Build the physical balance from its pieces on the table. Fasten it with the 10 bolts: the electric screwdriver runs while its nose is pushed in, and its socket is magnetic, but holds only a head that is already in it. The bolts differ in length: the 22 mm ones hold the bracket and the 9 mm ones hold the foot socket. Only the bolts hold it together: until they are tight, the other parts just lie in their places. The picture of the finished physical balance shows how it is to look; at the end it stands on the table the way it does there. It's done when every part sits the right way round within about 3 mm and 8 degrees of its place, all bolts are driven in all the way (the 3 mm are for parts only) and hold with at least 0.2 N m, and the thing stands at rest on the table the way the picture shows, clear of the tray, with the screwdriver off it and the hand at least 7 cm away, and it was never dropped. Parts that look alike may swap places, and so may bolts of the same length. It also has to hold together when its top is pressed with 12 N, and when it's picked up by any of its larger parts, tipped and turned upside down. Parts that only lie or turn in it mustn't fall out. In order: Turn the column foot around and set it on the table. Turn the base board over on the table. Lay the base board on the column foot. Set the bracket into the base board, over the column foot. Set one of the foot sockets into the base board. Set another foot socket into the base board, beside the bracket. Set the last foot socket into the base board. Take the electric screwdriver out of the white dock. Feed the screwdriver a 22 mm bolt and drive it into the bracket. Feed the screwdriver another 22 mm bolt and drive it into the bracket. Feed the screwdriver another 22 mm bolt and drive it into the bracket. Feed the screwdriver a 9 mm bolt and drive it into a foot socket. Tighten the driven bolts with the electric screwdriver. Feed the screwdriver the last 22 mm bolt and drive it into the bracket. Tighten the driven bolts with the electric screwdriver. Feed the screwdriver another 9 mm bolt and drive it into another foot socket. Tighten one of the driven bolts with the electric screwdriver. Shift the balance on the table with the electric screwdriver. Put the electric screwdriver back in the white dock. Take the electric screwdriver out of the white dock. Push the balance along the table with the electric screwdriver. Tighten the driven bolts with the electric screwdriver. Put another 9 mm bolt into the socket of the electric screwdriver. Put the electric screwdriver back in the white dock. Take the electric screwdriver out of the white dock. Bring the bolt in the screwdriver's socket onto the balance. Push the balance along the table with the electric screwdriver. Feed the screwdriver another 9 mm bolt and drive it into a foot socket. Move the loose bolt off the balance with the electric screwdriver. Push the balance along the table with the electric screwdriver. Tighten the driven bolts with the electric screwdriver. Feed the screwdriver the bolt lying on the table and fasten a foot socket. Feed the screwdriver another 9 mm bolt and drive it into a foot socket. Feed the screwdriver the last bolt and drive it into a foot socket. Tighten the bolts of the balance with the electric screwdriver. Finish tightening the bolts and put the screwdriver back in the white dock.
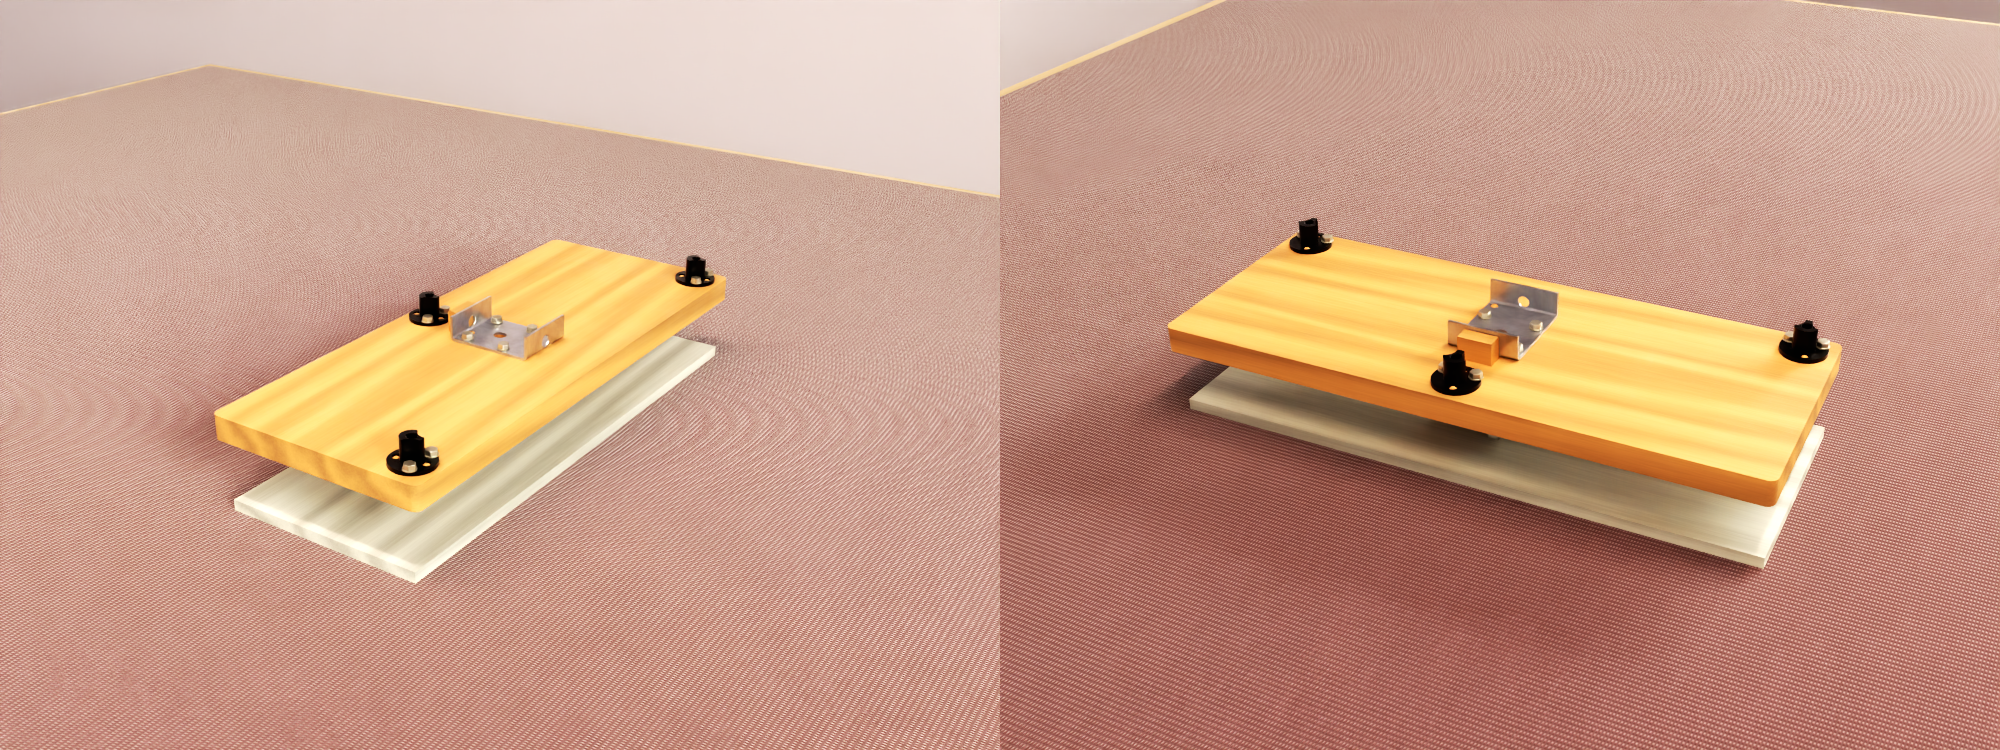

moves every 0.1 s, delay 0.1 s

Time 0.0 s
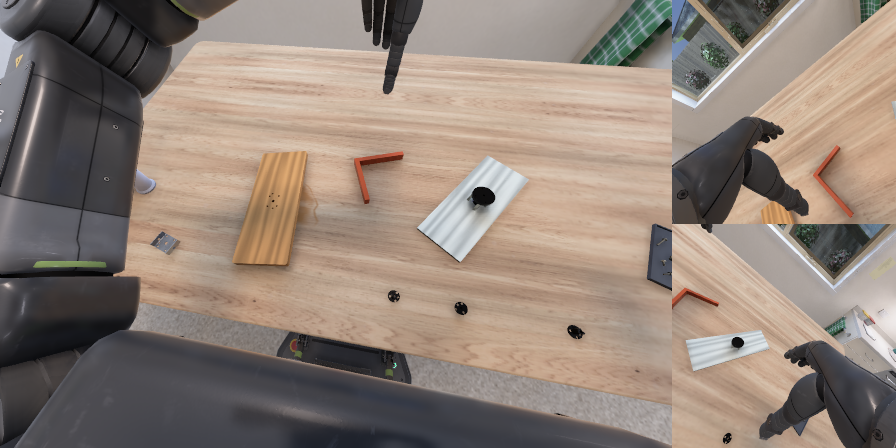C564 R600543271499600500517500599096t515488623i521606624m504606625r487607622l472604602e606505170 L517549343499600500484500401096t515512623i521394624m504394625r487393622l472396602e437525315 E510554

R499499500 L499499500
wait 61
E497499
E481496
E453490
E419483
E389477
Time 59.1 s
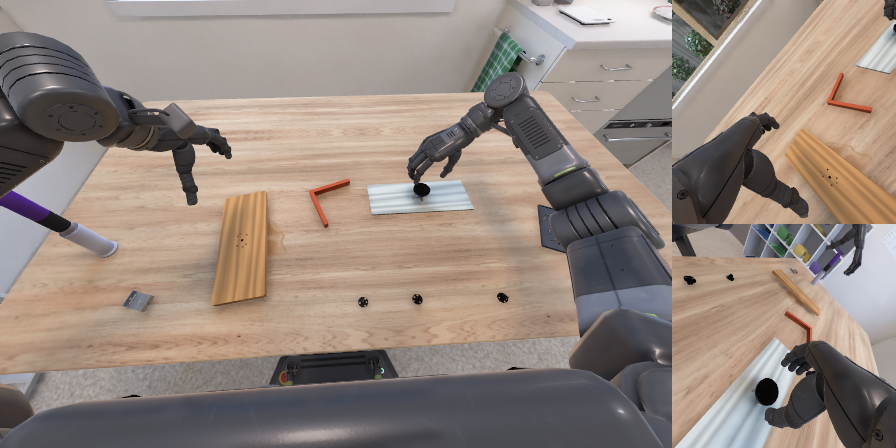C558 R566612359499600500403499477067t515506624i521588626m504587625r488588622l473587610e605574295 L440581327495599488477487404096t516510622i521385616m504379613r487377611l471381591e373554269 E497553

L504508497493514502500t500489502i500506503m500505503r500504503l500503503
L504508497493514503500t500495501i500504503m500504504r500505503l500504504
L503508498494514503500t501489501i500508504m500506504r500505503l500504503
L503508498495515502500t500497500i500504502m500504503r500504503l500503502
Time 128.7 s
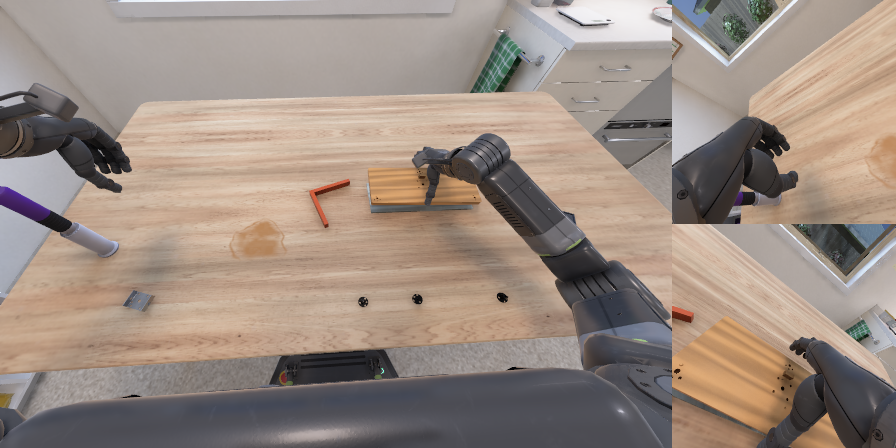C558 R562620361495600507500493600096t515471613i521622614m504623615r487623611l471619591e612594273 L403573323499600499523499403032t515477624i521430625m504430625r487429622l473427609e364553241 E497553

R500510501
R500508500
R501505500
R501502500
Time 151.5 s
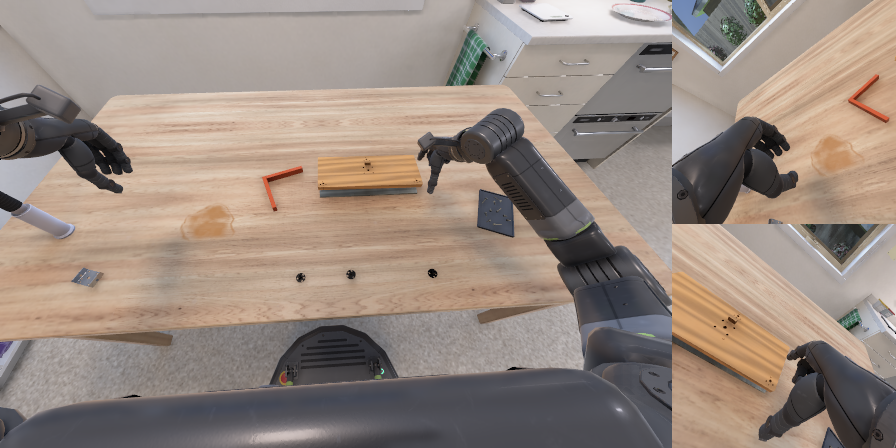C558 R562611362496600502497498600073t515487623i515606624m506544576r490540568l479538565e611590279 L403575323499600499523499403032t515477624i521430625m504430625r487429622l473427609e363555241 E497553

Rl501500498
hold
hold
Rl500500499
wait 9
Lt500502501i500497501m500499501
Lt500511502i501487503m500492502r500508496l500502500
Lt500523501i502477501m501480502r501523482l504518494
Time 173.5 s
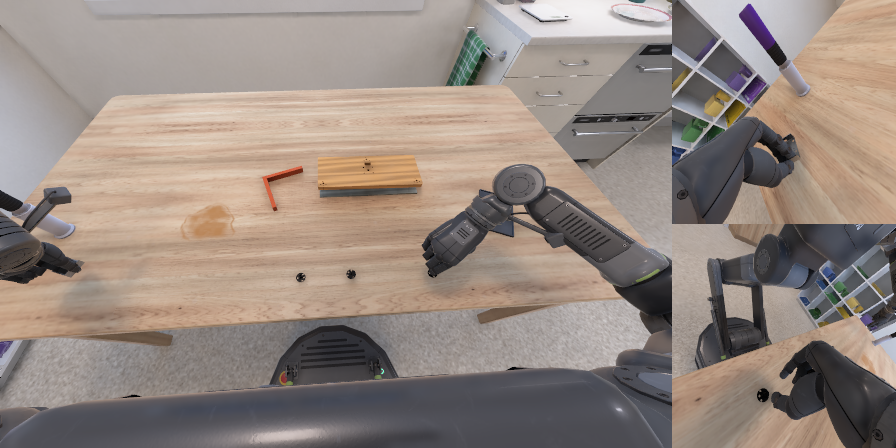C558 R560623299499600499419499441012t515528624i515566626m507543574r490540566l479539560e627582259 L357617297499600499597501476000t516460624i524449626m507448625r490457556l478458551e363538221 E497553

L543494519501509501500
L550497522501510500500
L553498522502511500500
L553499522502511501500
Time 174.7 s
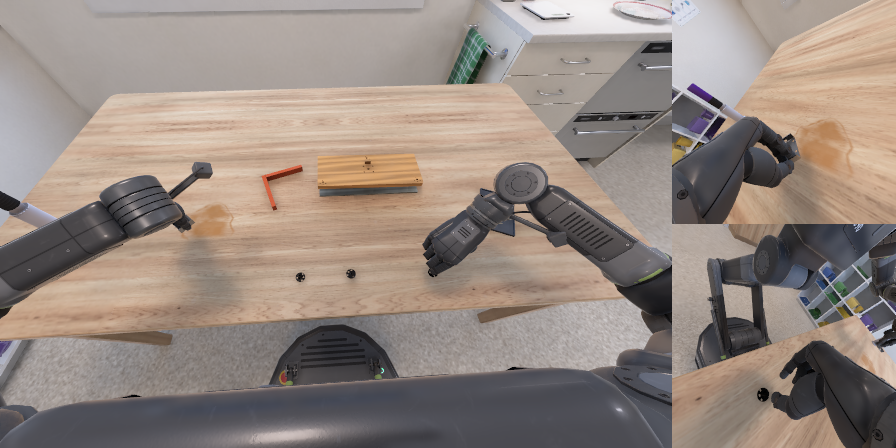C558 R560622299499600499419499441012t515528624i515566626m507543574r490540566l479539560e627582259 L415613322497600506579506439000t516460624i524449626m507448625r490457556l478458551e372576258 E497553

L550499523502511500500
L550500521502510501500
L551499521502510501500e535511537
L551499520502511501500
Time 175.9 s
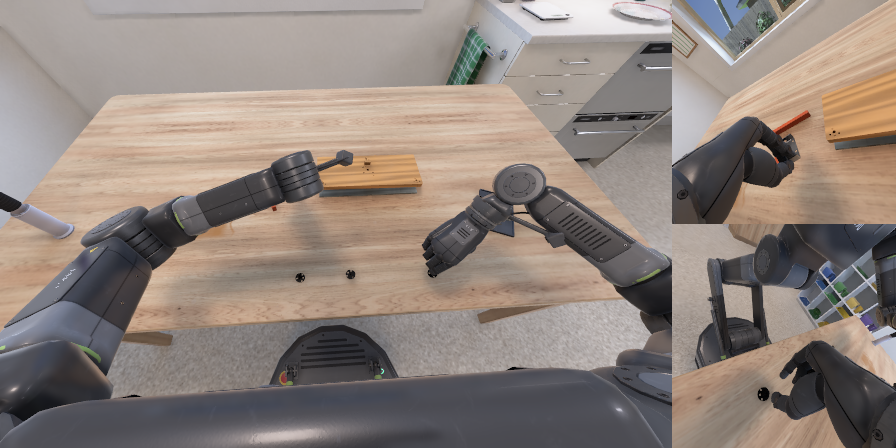C558 R560623299499600499419499441012t515528624i515566626m507543574r490540566l479539560e626582259 L477613349497599513545513412000t516460624i524449626m507448625r490457556l478458551e416587297 E497553

L550498523502511501500
L549499523502510501500e540491513
L550500522503511501500
L550500521503511501500
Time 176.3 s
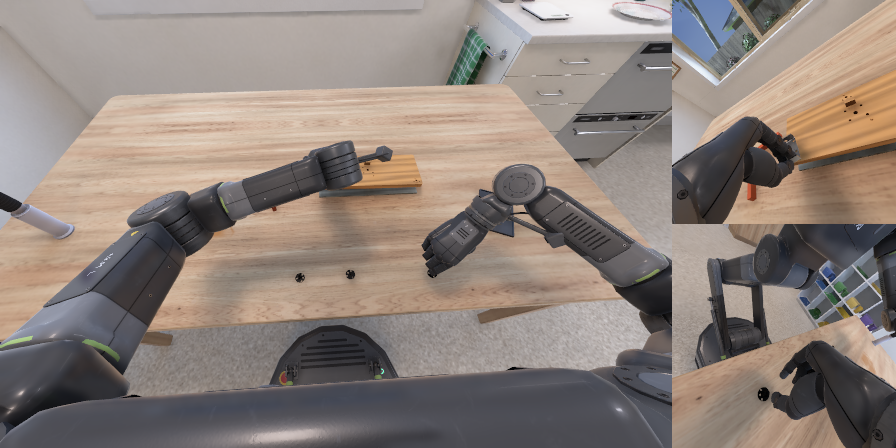C558 R560623299499600499419499441012t515528624i515566626m507543574r490540566l479539560e626582259 L497614358496599516531516406000t516460624i525449626m507448625r490457556l478458551e432583303 E497553

L548499520502511501500e540486507
L542499517502509501500e534478508
L536499515502508500500e529472508
L525499511501505500500e522477505
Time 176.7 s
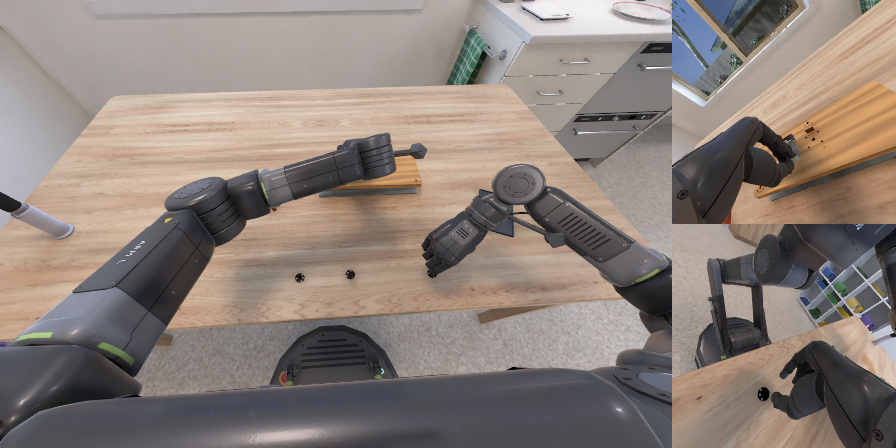C558 R560623299499600499419499441012t515528624i515566626m507543574r490540566l479539560e626582259 L519614367496598519516519403000t516460624i525449626m507448625r490457556l478458551e450575307 E497553

L516498508501504500500
L508498503e508492502
hold
L499498500
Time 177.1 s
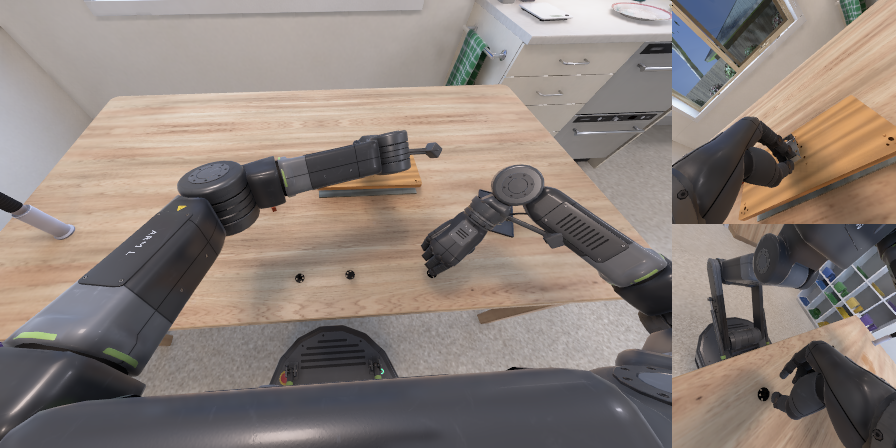C558 R559624299499600499419499441012t515528624i515566626m507543574r490540566l479539560e626583259 L525614370497598520511520403000t516460624i525449626m507448625r490457556l478458551e454571308 E497553

hold
hold
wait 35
Li497508497
hold
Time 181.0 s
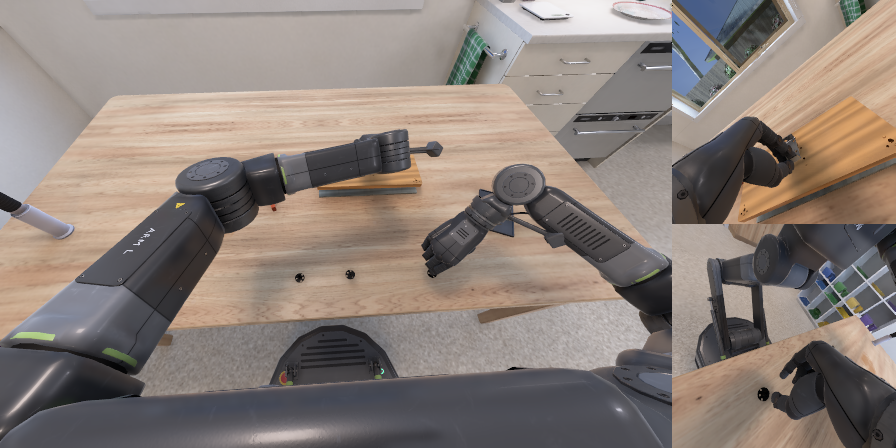C558 R560623299499600499419499441012t515528624i515566626m507543574r490540566l479539560e626582259 L525614370497598520511520403000t516460624i525449626m507448625r490457556l478458551e454570308 E497553

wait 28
Lm499506497
hold
hold
L499500498
L499501498501501500500
L498504498502502500500
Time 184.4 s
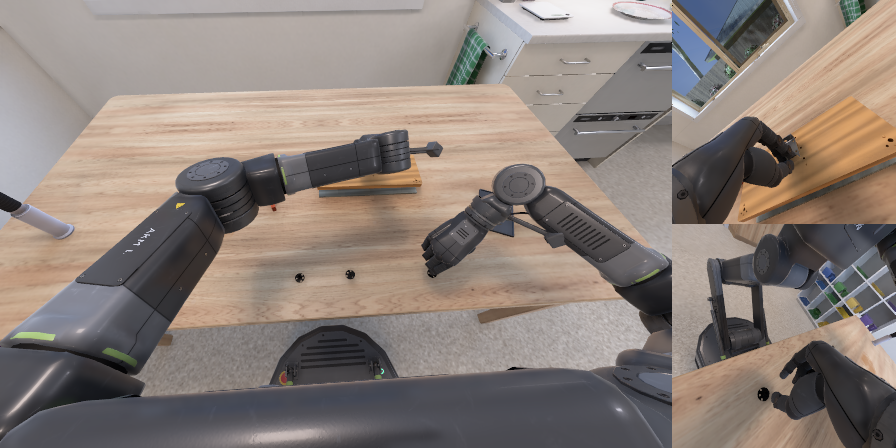C558 R560623299499600499419499441012t515528624i515566626m507543574r490540566l479539560e626582259 L525614370497598520511520403000t516460624i524449626m507448625r490457556l478458551e454570308 E497553

L497506497503504500500
L498509497503504500500
L498509498503503500500
L499508498
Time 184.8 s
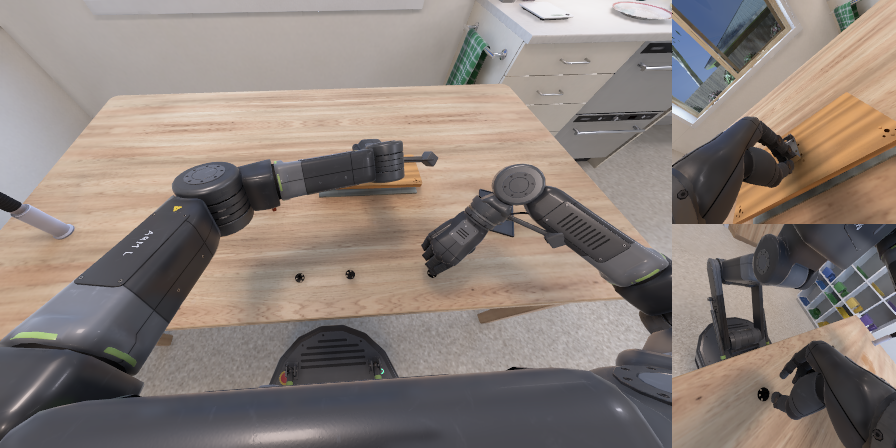C558 R560623299499600499419499441012t515528624i515566626m507543574r490540566l479539560e626582259 L525617369498597524506524403000t516460624i524449626m507448625r490457556l478458551e452572308 E497553

L499506499
L500504500
L500502500
L499501499
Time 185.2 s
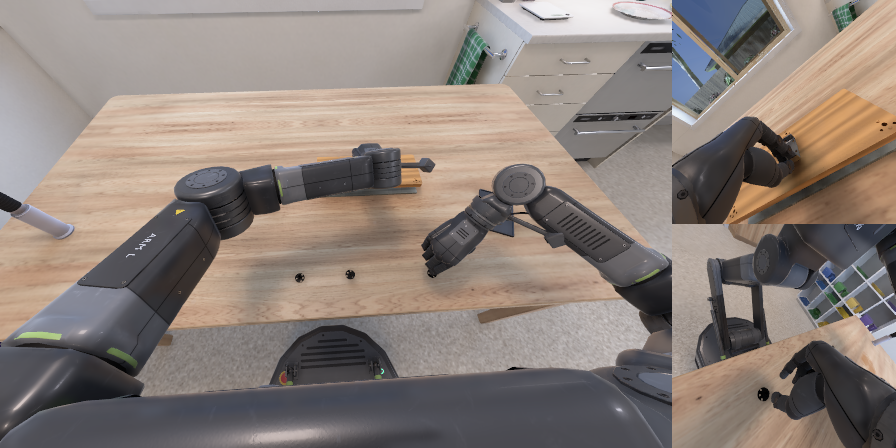C558 R560623299499600499419499441012t515528624i515566626m507543574r490540566l479539560e626582259 L525620370498597525506525403000t516460624i524449626m507448625r490457556l478458551e451574307 E497553

L499501499
hold
hold
hold
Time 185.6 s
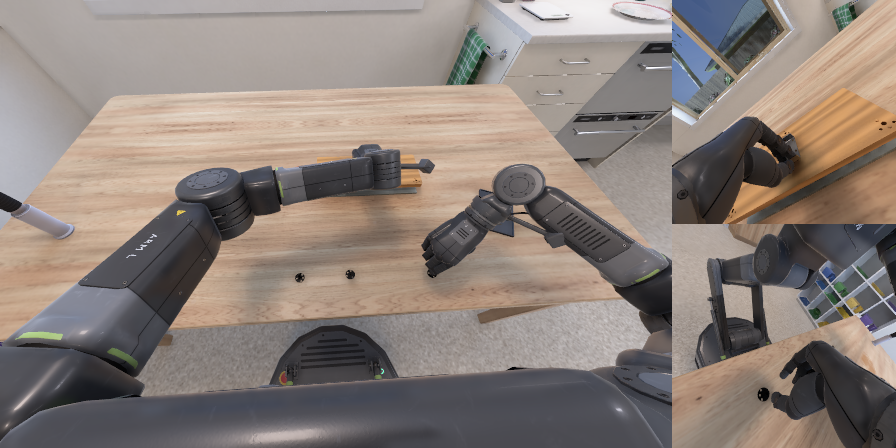C558 R560623299499600499419499441012t515528624i515566626m507543574r490540566l479539560e626582259 L525621370498597525506525403000t516460624i524449626m507448625r490457556l478458551e451575307 E497553

hold
hold
Lt502488496i498507497m499505497
Lt501494498i499503499m499502499
Lt500501500i500499500m500499500
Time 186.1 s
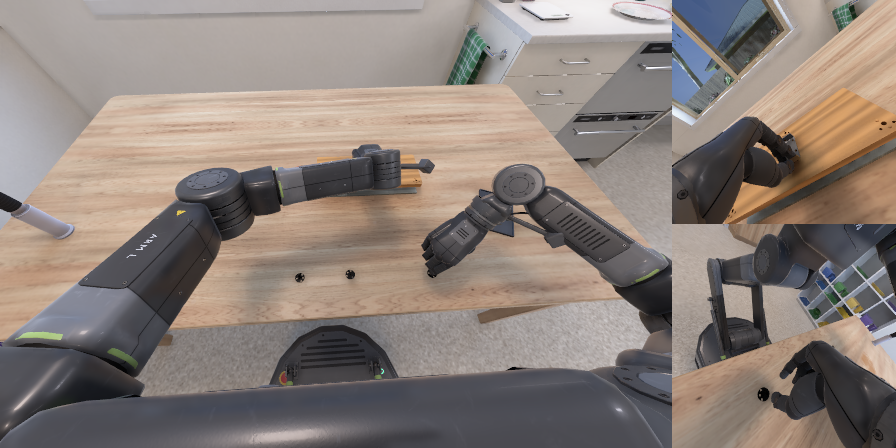C558 R560623299499600499419499441012t515528624i515566626m507543574r490540566l479539560e626582259 L525621370498597525506525403000t516460624i524449626m507448625r490457556l478458551e451575307 E497553

hold
L499499499t500502500i500499500m501499500
Lt500502500i500498500m500498500
Lt500504500i500495500m500496499
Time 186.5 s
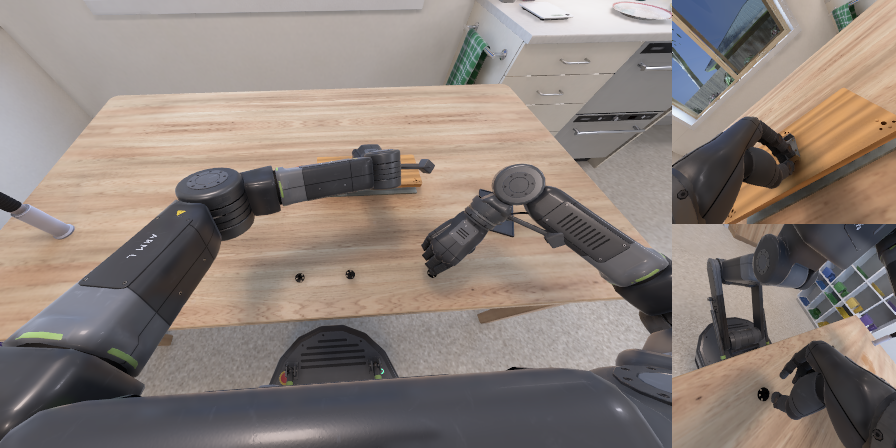C558 R560623299499600499419499441012t515528624i515566626m507543574r490540566l479539560e626582259 L525621370498597525506525403000t516461624i525447626m507446625r490457556l478458551e451575307 E497553

Lt500512501i499490499m500490500r500502504l500502504
Lt500514500i499489499r500501503l500501503
Lt499515501i499493500r500502506l501502506
Lt499512501r500501504
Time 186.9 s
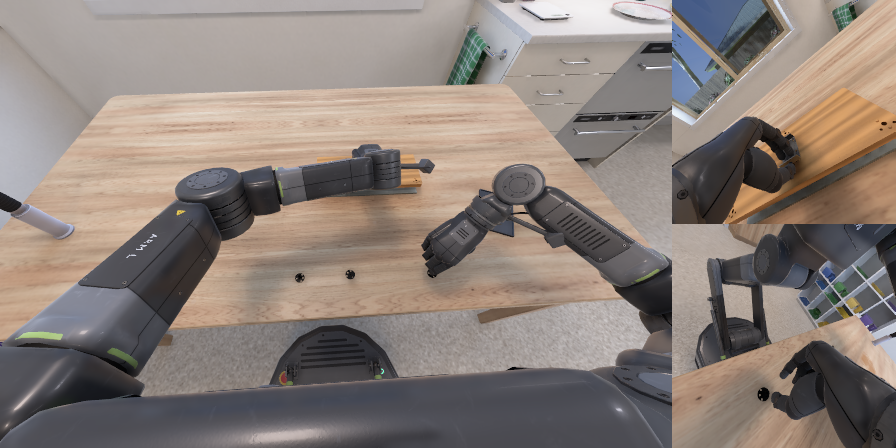C558 R560623299499600499419499441012t515528624i515566626m507543574r490540566l479539560e626582259 L525620370498597525506525403018t516470623i524437625m507437625r490458559l478460554e451575307 E497553

L499499499t499509501m499499500r500500504l500500503
L499497499r500500502l500500502
L499491499r500500502l500500502
L499486499t500501501r500500502
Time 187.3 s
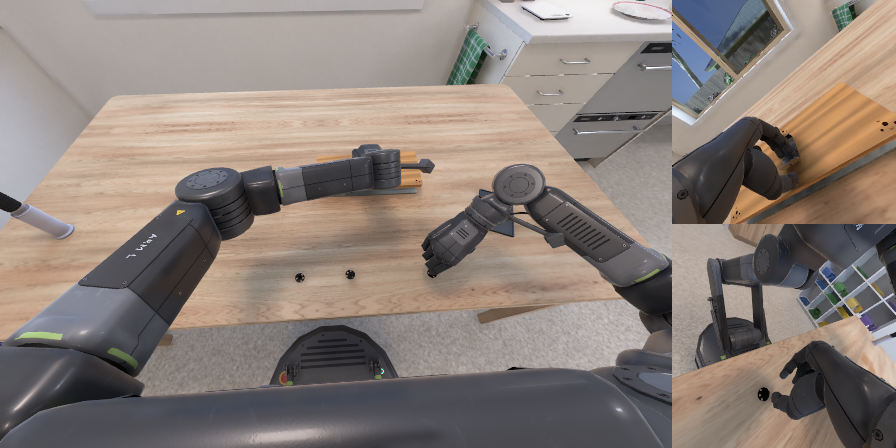C558 R560623299499600499419499441012t515528624i515566626m507543574r490540566l479539560e626582259 L525620370498597525506525403028t515479624i523436626m506435625r490459564l478461558e451574307 E497553

L500481499t500499501r500500502
L500478499t500493500r500501501e500487503
L500480499t500491500
L499484499
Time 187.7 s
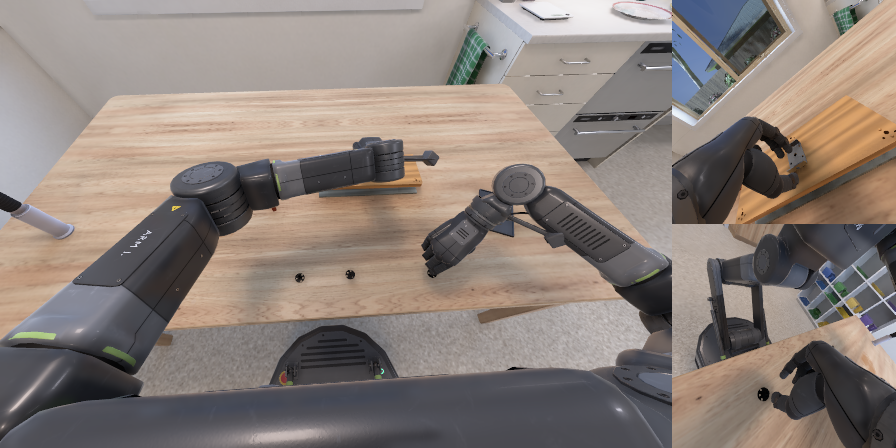C558 R560623299499600499419499441012t515528624i515566626m507543574r490540566l479539560e626582259 L525614369498597525506525403027t515478625i523436626m506435625r490459566l479461559e451571308 E497553

L499492499
hold
L499498500
hold
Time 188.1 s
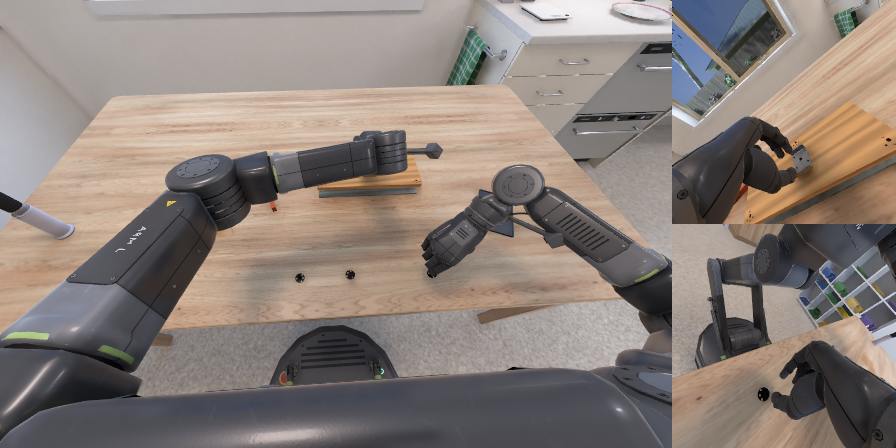C558 R560623299499600499419499441012t515528624i515566626m507543574r490540566l479539560e626582259 L525610370498597525506525403020t515471625i523436626m506435625r490460566l479461559e451569309 E497553

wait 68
Lt500498500i500501500m500502500
L499500500499500500500
L499502503497500499500t500497500i500503500
L499505507494500499500t500497499
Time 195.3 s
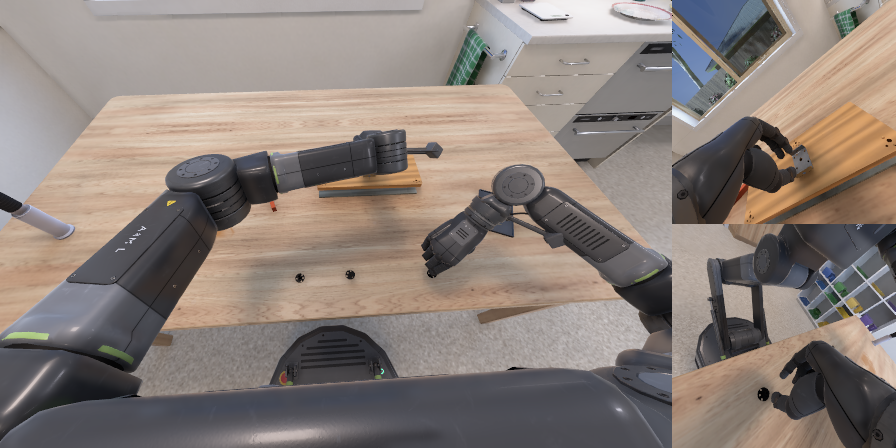C558 R560623299499600499419499441012t515528624i515566626m507543574r490540566l479539560e626582259 L525611370498597524506524403017t515469625i523436626m506437625r490460566l479461559e451569309 E497553

L499508510491500499500t501491498i500504499m500503499r500500499l500500499e509494501
L499509511490500500500t502483494i499508497m500508497r500500497l500500498
L499508512490500500500t502479492i499510496m500511496l501500497
L499508509492500499500t502480491i498510496m500510495r500500497
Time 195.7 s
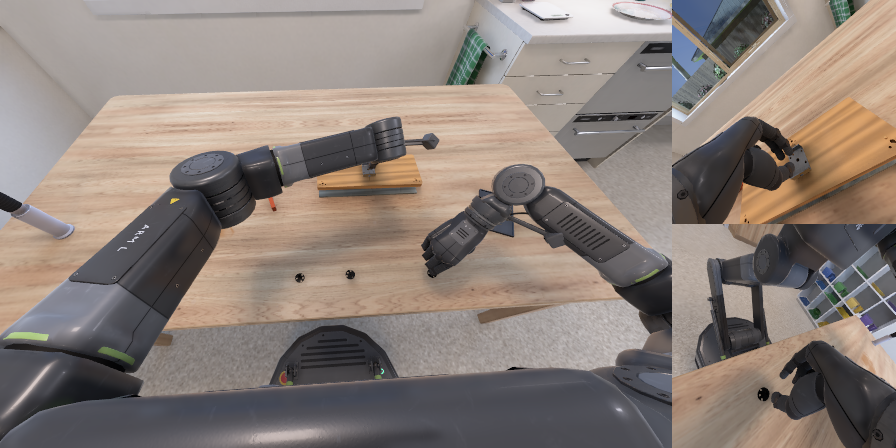C558 R560623299499600499419499441012t515528624i515566626m507543574r490540566l479539560e626582259 L525614374498599512506512401000t516456621i523444624m506443623r490460564l478461558e455568309 E497553

L498509505495500499500t502482491i498510496m499508496r500500497l501499498
L498509502t502484492m499507497r500500497l500500498
L498509500t502486493r500500497l500500498
L499507499t502488494i499510497r500499497l500500498
